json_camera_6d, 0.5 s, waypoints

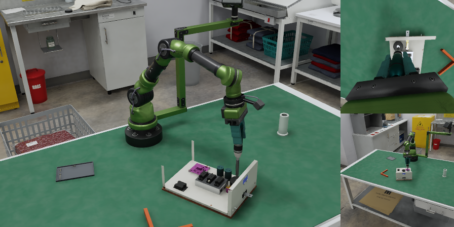R 235 82 1313, 19 90 39, -45 43 -78, 32. Camera 905, -4 -89 -46
{"arm": {"position": [0.235, 0.082, 1.313], "rotation": [0.875, 0.029, -0.484, -0.448, 0.429, -0.784], "gripper": 0.032}}

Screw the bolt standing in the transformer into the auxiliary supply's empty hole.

{"arm": {"position": [0.238, 0.097, 1.319], "rotation": [0.874, 0.029, -0.484, -0.448, 0.430, -0.784], "gripper": 0.000}}
